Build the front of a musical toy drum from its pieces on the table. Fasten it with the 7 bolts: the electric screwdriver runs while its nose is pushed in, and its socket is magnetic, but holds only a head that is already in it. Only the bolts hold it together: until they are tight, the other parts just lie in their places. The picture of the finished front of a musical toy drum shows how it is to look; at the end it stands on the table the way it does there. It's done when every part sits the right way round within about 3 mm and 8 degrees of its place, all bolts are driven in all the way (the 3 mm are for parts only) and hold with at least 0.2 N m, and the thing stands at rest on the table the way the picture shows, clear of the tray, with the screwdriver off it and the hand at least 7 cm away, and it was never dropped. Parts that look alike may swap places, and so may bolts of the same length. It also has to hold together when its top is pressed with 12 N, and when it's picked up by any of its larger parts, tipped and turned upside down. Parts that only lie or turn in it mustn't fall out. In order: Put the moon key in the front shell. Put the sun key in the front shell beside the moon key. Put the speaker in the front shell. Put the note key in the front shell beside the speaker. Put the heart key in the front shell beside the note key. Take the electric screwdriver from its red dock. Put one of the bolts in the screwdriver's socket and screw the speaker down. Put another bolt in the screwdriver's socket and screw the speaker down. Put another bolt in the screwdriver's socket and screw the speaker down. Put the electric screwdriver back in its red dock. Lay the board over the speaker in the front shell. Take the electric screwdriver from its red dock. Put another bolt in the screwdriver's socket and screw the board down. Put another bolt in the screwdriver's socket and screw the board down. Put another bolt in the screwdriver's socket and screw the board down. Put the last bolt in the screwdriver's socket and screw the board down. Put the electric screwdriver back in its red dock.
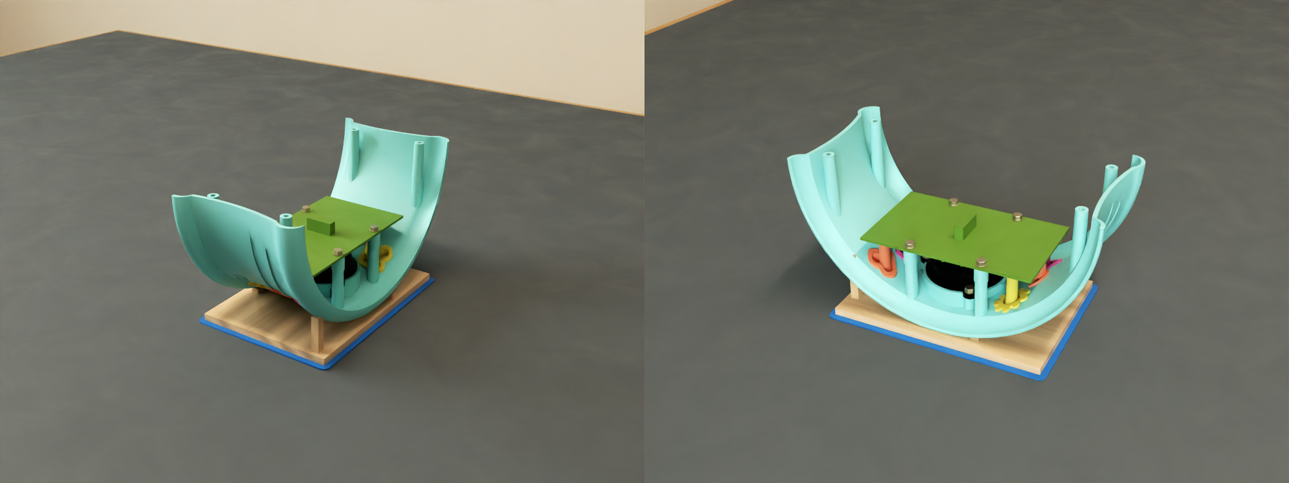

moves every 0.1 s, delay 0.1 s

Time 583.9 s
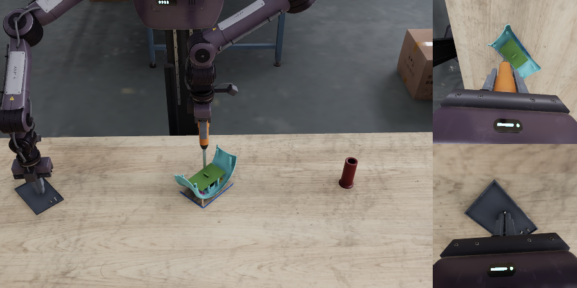C542 R357798523500600500600500508002e357681582 L489747536501600500501500400035e550639552

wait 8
L502500500
hold
L502500500
L502500500
hold
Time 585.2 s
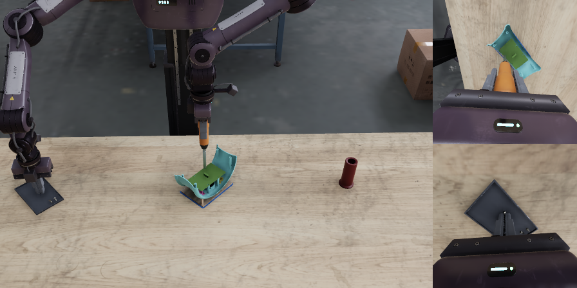C542 R357798523500600500600500508002e357681582 L489747536501600501501501400035e551639552

L503499500
hold
hold
L500500501
L500500502
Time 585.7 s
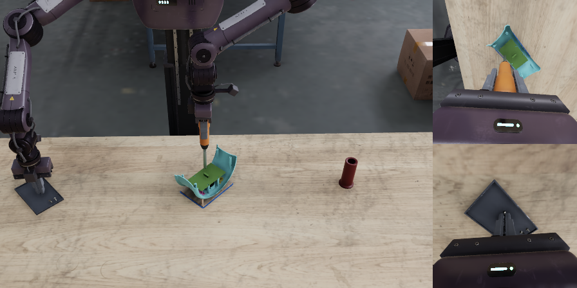C542 R357798523500600500600500508002e357681582 L490747536501600501501501400035e551640552

L500500502
hold
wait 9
L500500502
hold
L500500502
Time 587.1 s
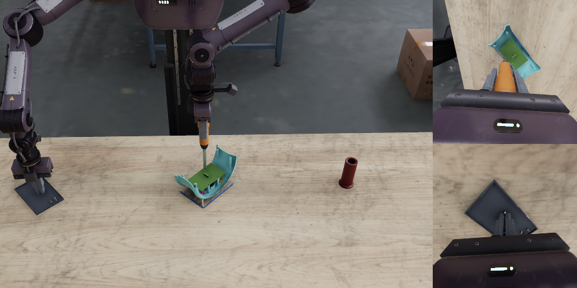C542 R357798523500600500600500508002e357681582 L489747536502600500501500400035e550639552

L500500502
hold
L500499501
hold
hold
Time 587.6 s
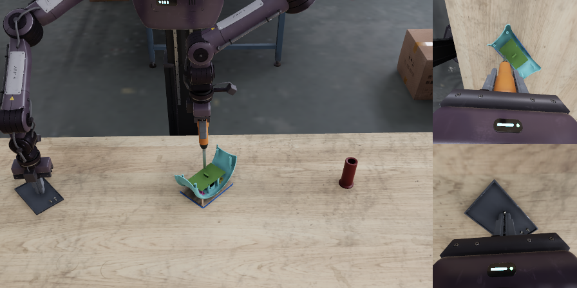C542 R357798523500600500600500508002e357681582 L489747536502600500501500400035e550639551

L501500501
L502500500
hold
L502500500
hold
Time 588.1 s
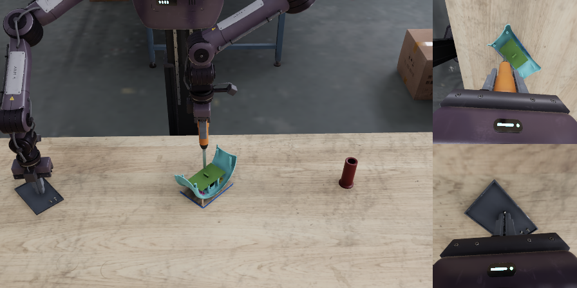C542 R357798523500600500600500508002e357681582 L489747536501600500500500400035e550640552

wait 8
L502500501
hold
L503500501
hold
L503501500
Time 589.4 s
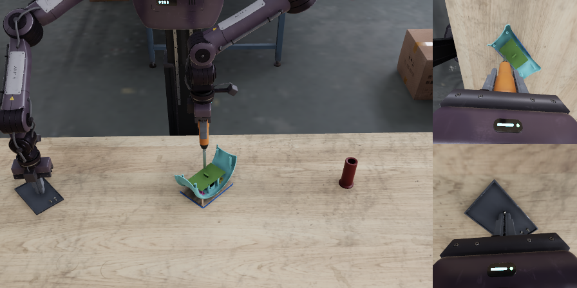C542 R357798523500600500600500508002e357681582 L490747536500600500501500400035e551640552

hold
hold
L502501501
L501501501
L500501501
hold
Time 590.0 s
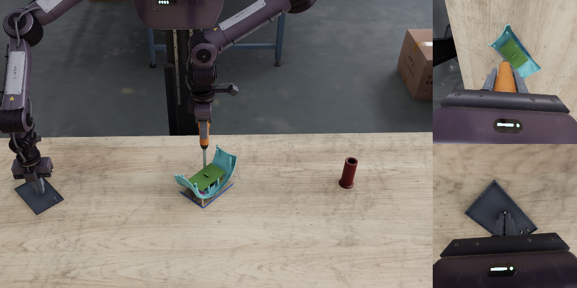C542 R357798523500600499600500508002e357681582 L490747536501600501501501400035e551640552

hold
hold
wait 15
R502499502
R502494502
R504488501499498500500 L501502501
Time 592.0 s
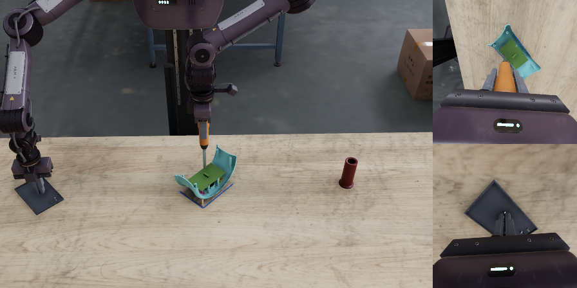C542 R357798523500600500600500509002e357681582 L489747536501600501501501400035e551640552

R510483502496491500500 L501503501
R518482504493481499500 L502504501
R529484503489471498500 L502504501
R538487503486465497500e486485518 L501504501
R542488504484462498500
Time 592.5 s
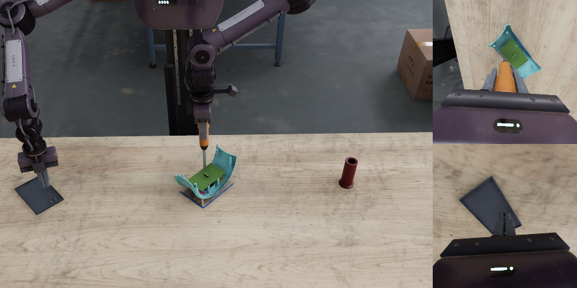C542 R365790523503599489594501535002e350675589 L489748536501600501501501400035e551640552

R542487504483461499500
R540487505483462500500
R540487506482463502500
R540487504479464505500
R538487502478465507500 L502503501
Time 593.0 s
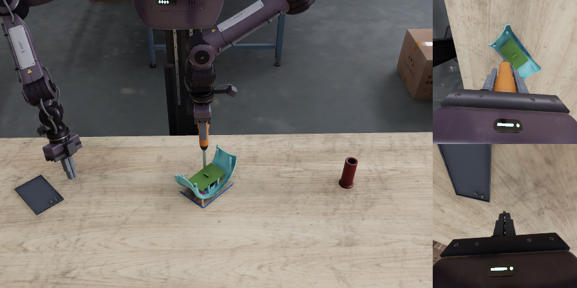C542 R389782525521591464541525588002e344669599 L489748536501600501501501400035e550640551

R538488503477466508500
R539488504476466508500 L502504501
R541489505475467510500e502504498
R542490506474469512500
R541493505473472514500
